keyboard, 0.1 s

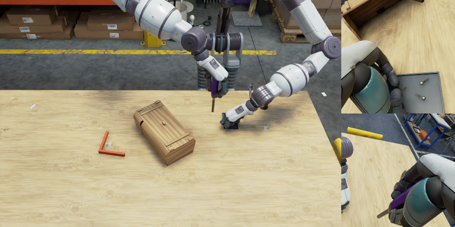R 199 915 992, 0 100 0, 77 0 -64, 20, tips 22 37 153, 33 77 154, 9 79 154. L 329 1255 1091, -4 99 15, 92 -2 39, 0, tips 24 -44 133, 27 -73 135, 9 -54 92. Base. Camera 1260, 1 73 68, 100 -1 0

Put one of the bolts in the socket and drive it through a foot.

R> x15 L> a2
